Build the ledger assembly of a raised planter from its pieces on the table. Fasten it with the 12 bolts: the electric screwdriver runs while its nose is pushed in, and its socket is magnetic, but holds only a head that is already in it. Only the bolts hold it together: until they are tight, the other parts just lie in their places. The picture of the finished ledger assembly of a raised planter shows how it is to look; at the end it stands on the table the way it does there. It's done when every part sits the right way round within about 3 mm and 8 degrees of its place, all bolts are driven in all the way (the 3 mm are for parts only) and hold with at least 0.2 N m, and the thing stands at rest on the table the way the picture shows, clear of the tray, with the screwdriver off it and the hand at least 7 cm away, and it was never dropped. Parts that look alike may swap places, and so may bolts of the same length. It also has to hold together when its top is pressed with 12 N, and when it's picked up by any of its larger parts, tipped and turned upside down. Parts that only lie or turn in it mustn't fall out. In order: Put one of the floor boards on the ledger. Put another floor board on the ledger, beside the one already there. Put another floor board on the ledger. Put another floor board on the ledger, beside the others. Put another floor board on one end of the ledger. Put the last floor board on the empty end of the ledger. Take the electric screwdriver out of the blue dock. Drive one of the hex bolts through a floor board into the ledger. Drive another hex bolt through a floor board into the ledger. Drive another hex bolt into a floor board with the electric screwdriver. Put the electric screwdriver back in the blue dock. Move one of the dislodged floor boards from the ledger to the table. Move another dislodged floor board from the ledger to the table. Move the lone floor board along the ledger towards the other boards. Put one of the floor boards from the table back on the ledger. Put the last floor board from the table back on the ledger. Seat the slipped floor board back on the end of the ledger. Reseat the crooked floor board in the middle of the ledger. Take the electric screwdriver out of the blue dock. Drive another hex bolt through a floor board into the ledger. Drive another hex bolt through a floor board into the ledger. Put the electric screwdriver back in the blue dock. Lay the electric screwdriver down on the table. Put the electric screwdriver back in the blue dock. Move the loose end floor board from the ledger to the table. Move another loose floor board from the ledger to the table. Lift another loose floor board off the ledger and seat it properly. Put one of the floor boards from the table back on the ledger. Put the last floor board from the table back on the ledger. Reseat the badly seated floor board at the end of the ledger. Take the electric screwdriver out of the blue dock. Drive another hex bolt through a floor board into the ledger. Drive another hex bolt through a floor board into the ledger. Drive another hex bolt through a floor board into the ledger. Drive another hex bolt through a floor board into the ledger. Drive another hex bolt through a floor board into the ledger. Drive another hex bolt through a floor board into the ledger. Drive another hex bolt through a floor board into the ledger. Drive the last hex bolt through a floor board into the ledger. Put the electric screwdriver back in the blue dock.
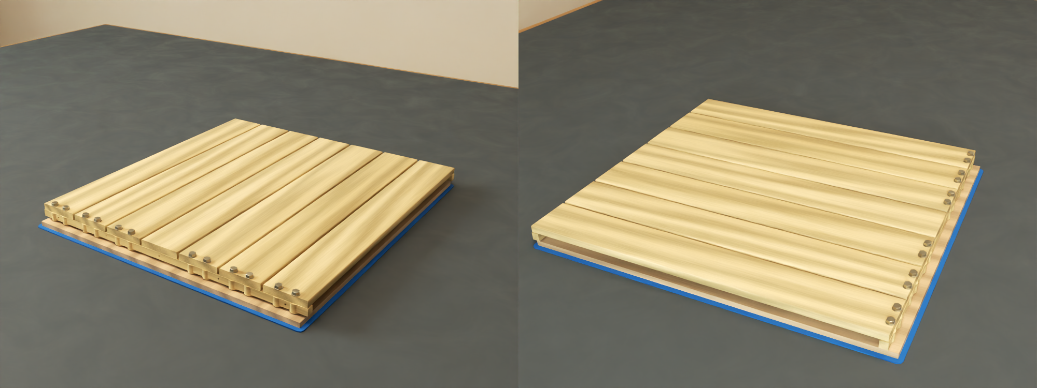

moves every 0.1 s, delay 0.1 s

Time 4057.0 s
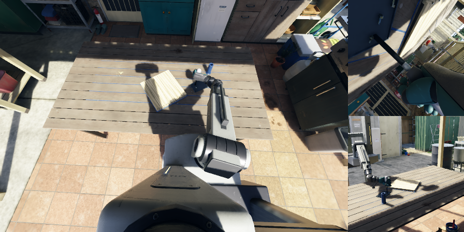C569 R546691425487505599403518487000t536565602i518532574m505529574r492526568l480527568e572668358

R502501500l502501481
R501500500
hold
hold
hold
hold
Rt498502499
hold
hold
hold
hold
Rr499501488
hold
hold
hold
hold
hold
hold
hold
hold
Rr500501488
hold
hold
hold
Rl501501481
hold
hold
hold
hold
Rl502501481
hold
hold
hold
hold
Rr500502488
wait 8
R500499500
R500497500
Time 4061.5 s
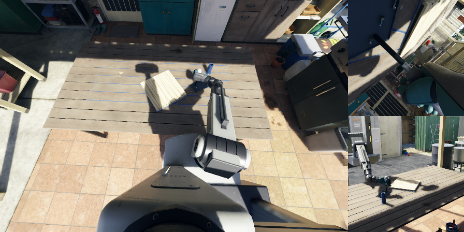C569 R546691425487505599403518487000t535565602i518532574m505529574r492526568l481528568e572668358

R499494500
R499491500r499501488
R498489498502497498500
R495487494505492496500
R492488490507489494500
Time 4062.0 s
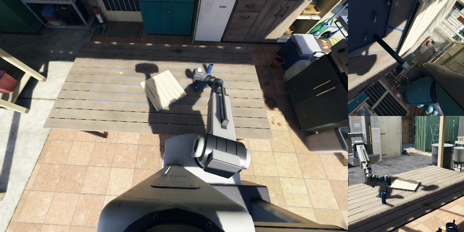C569 R544686423482502598404522482000t535565602i518532574m505529574r491526568l481528568e573665358

R491491488508487493500
R491494487509486493500
R492495487509486493500
R493497487509486493500
R493498487509486493500
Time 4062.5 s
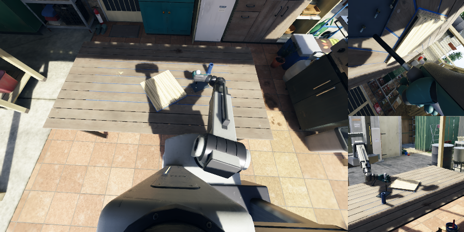C569 R538682416458489590415539465000t535565602i518532574m505529574r491526568l480528568e575663358

R493499486509486493500r500501488
R494499485509486493500
R496501486509485492500l501501481
R497502486509486492500
R497503486509486493500t499503498
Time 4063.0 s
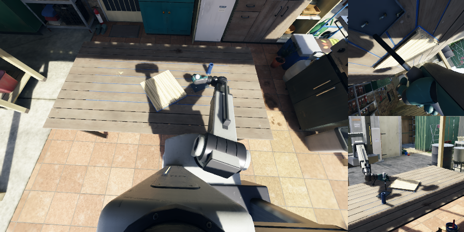C569 R535682408437482575430555454000t535565602i518532574m505529574r492526568l480527568e578662360

R497503485509486493500
R499504485509486492500
R501505485509486492500t499502499l502501481
R503507485509485492500
R503508485509485492500
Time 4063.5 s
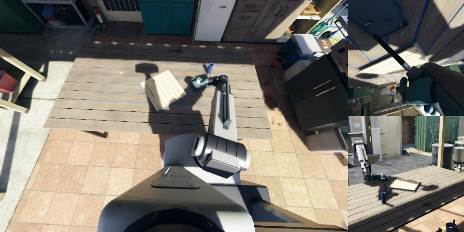C569 R533685398417480553451572451000t535566601i518532574m505529574r492526568l480527568e580662362

R504509486509486493500
R504509486509486493500
R505510487509486492500
R505511488509486492500
R507511488509486492500
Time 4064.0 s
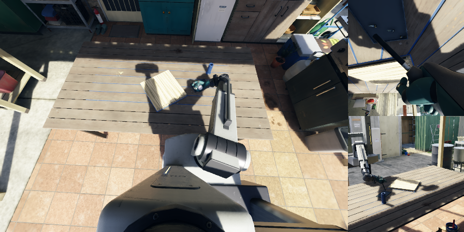C569 R536691388404486523477587456000t536566601i518532574m505529574r492526568l481528568e582662364

R508511489509486492500
R508512489509486492500
R509514490509487492500
R510514490509487492500
R511514491509486491500
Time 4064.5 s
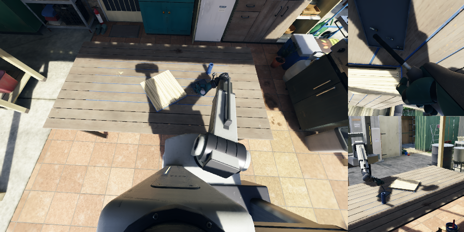C569 R540698382400496499497595468000t536566601i518532574m505529574r492526568l481528568e583662366

R511515492509486491500
R511517493510486492500
R509517495508488493500
R507514497506492494500t498501500
R505508499503495496500
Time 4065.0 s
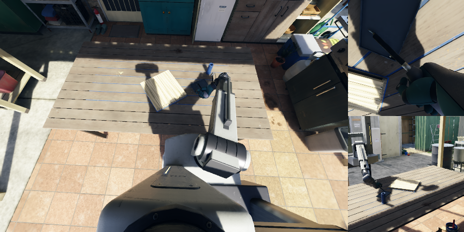C569 R545707377404511476515598485000t535566602i518532574m505529574r492526568l481528568e583664368

R502503500501498498500r500502488
hold
Rt499502499
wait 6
Rr500501488
Rl501501481
hold
hold
hold
hold
hold
Rl502501481
Rt499503498
hold
hold
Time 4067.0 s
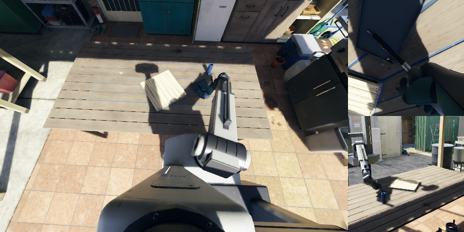C569 R546709376404513474517598487000t535566602i518532574m505529574r491526568l480528568e582664368

Rr499501488
Rt499502499
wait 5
R500499501499501502500
R500498501498502505500r500501488
R500497502497502508500
R499497502497502509500
R500498502497503508500
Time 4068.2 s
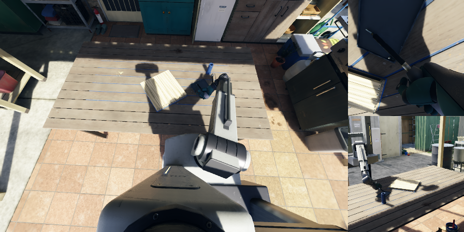C569 R546707377403502476506598483000t535566602i518532574m505529574r492526568l480528568e585668369

R500498501496503508500
R500498502496502509500
R500498502497502509500
R501499502498502506500
R501501502499501503500
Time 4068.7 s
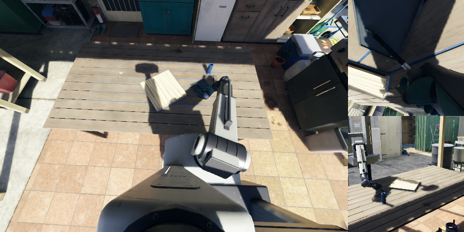C569 R546706378403486481490597477000t535566602i518532574m505529574r492526568l480528568e589674369

Rt499501499
R500501500
R499501500
hold
R500501501r500502488
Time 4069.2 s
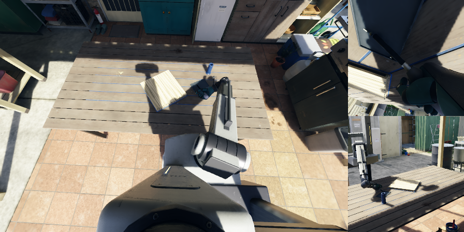C569 R545707378403484481489597477000t535565601i518532574m505529574r492526568l480528568e589675370

R500501500
R500501501
R500501501
R499502501t499502500l501501482
R499501501
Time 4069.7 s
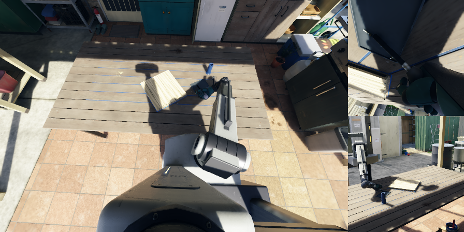C569 R545707378403485481489597477000t535565602i518532574m505529574r492526568l480528568e589676370

R499501502
R499501501r500501488
R500502500
R500502500l502501481
R500500501500500500500t498503498
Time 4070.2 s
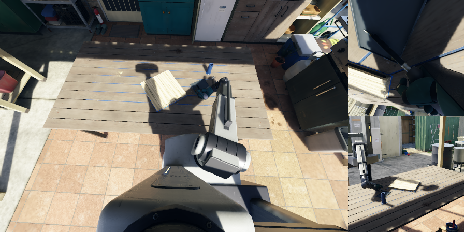C569 R545708378403485481489597478000t536565603i518532574m505529574r492526568l480528568e589676370

R500499501499500500500
hold
hold
hold
hold
hold
Rt499503498
hold
hold
hold
hold
hold
Rl501501481
hold
hold
hold
hold
Rl502501481
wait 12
Rr499501488
hold
hold
hold
hold
Rr500501488
hold
R498499501498502500500
R496499502498504501500
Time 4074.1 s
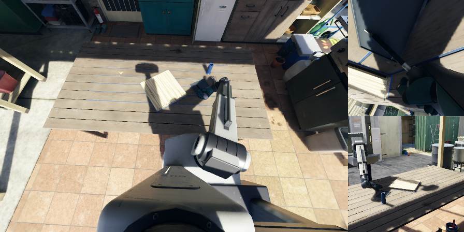C569 R545708379403485482489597478000t535565602i518532574m505529574r491526568l480528568e589676370

R497499503
R498500504
R498500506l501501481
R498500506
R499500507
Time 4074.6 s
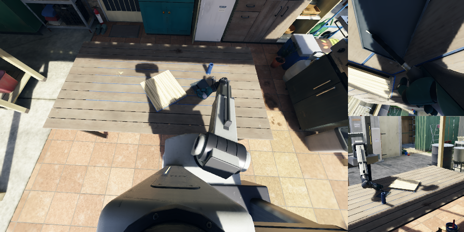C569 R543707381403484485487597478000t535565602i518532574m505529574r491526568l480527568e588676371

R499500506
R499500504r500501488l502501481
hold
hold
hold
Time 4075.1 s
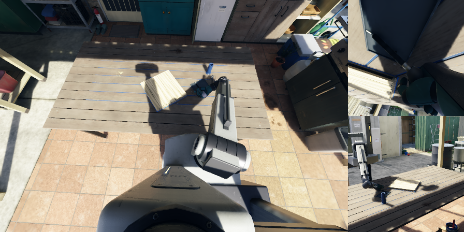C569 R542707382403483485487597478000t535565601i518532574m505529574r492526568l480528568e587677372

hold
Rt499503498
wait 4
Rr501501488
hold
hold
hold
Rr500501488
hold
hold
hold
Rr499501488
hold
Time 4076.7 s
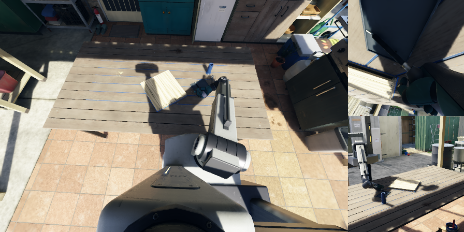C569 R542707382403483485487597478000t535565601i518532574m505529574r492526568l480528568e587677372

hold
Rt499503498
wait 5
Rr500501488
hold
Rt499504499
hold
hold
hold
hold
Rt498503497
hold
R503499501499499500500
R505498501499497500500
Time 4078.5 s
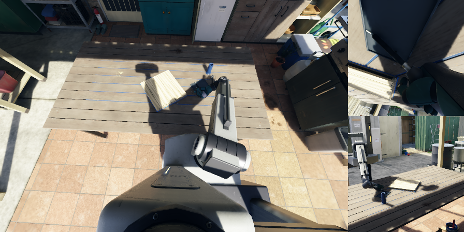C569 R543707382403483484487597477000t535566601i518532574m505529574r492526568l480528568e588676372

R504498501499497500500t499503499
R501498502
R499499503t499502499
R499500503
Rr500501488
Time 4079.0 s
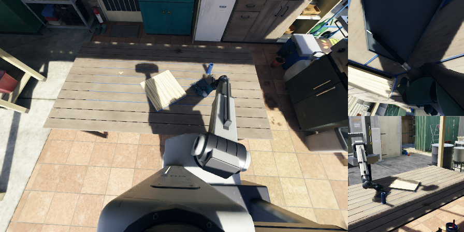C569 R544707383403483482487596476000t535566601i518532574m505529574r492526568l480528568e588676375

R500501501
R500502502t498502499
R500503502
R500501502499500501500
R500499502498501503500
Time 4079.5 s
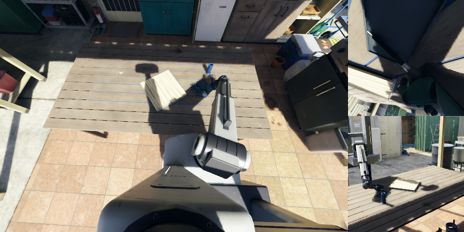C569 R543707383403482482487596477000t535565602i518532574m505529574r492526568l480527568e588677375

R500501501499499499500
R500505500502496492500t499502499
R500503500501497494500
R500499502498500502500
R500499502498501504500
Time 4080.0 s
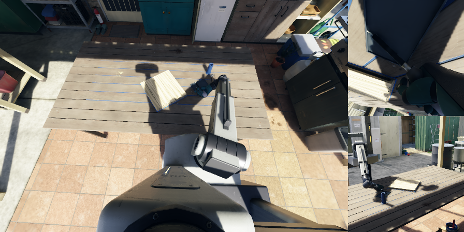C569 R543707383403484481489597477000t535565602i518532574m505529574r492526568l480527568e588676375

hold
hold
hold
Rt499503499r501501488
hold
hold
hold
Rt499503498
Rr500501488
hold
hold
hold
hold
Rr500501488
hold
hold
hold
Rr499501488
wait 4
Rr500501488
hold
hold
Rt499503498
hold
Rr500501488
hold
hold
Rr501501488
hold
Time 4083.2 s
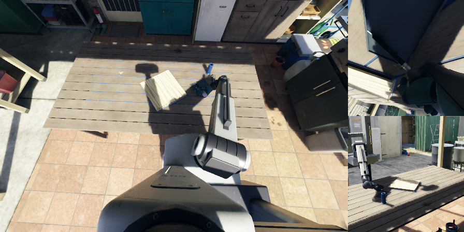C569 R543707383403484482488597477000t535565602i518532574m505529574r492526568l480528568e588677374

hold
R499500502499501500500
R497500502499504500500
R500500501499501500500
R507499501499495500500r500501488
R511499503499491500500
R511498503499490500500t498503498
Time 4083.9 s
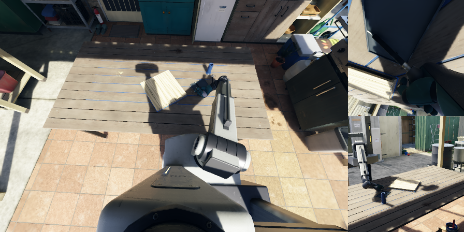C569 R545707383404483478489597476000t535565602i518532574m505529574r492526568l480528568e589677377

R507498503499492500500
R502499504
R500499503r499501488
R499498502t499502499
hold
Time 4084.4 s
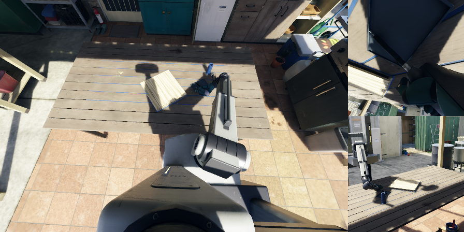C569 R547706384405483473490596475000t535566601i518532574m505529574r491526568l480527568e590676380

hold
R500500501
hold
Rr500501488
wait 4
Rr501502489
Rt499501500
hold
R500499500
R500497497r500501488
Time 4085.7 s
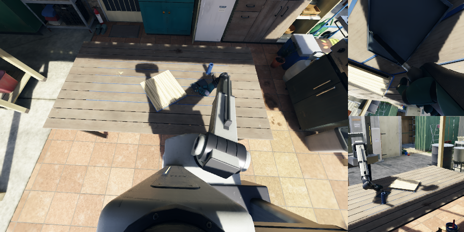C569 R547706384405483472490596475000t535565602i518532574m505529574r492526568l480528568e590676380

R501494495
R501493492
R501496490
R501498492r499501488
R501499496
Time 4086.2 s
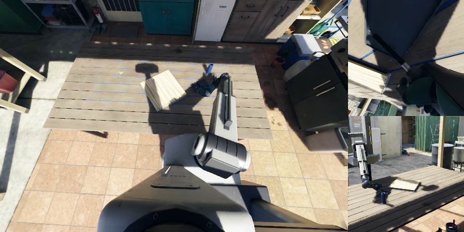C569 R548704380406483472490596475000t535565602i518532574m505529574r492526568l480528568e591674376

Rt499502499
hold
hold
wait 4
Rr500501488
hold
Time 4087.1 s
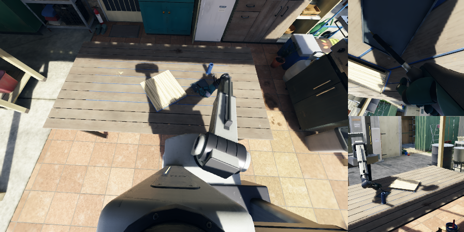C569 R548703379406483472490596475000t535565602i518532574m505529574r491526568l480528568e591674376

hold
Rt499502498
hold
hold
hold
hold
Rt499502500
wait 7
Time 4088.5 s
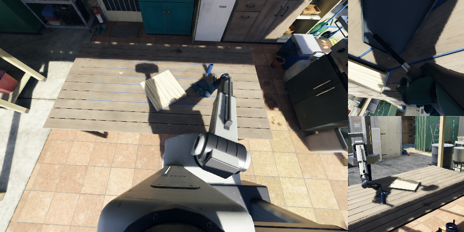C569 R548703379406483472490596475000t536565602i518532574m505529574r492526568l480528568e591674376

hold
hold
hold
Rt498502498
hold
hold
hold
hold
Rt499502500r500501488
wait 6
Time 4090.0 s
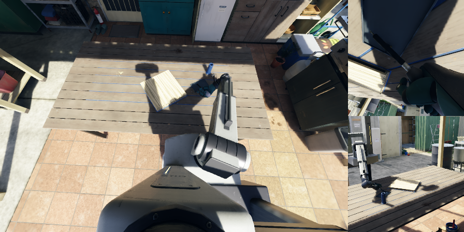C569 R548703379406483472490596475000t535565602i518532574m505529574r492526568l480528568e591674376

hold
R498497500500500499500
R494490500497502498500t499502498
R488483499494505497500
R480478497491508496500
R473477495488510496500l501501481
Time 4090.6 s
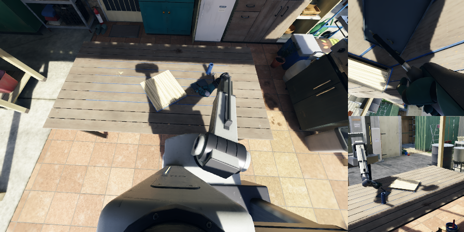C569 R542697379403484480492594467000t535565601i518532574m505529574r492526568l480528568e586668373

R468478494487510496500
R465480494487511495500
R464482495486511495500
R464484496486511496500
R464486497486511496500t499502500l502501481
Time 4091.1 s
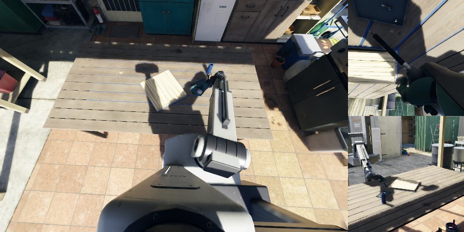C569 R523687376400491503490584446000t535566601i518532574m505529574r492526568l480527568e570657364

R464488497486511495500
R465490497487511495500
R466491497487511495500
R468493497486511495500
R470495496486511495500
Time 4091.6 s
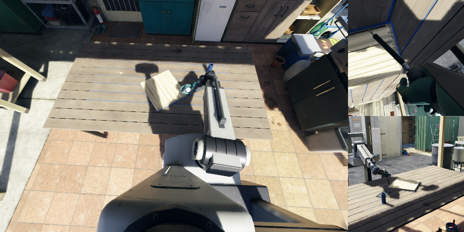C569 R504682375403503524484569429000t536565602i518532574m505529574r492526568l481528568e554650357

R472498496486512495500
R473501497486512495500t498502498
R475502499486511496500
R477503502487511496500
R479505505486511495500
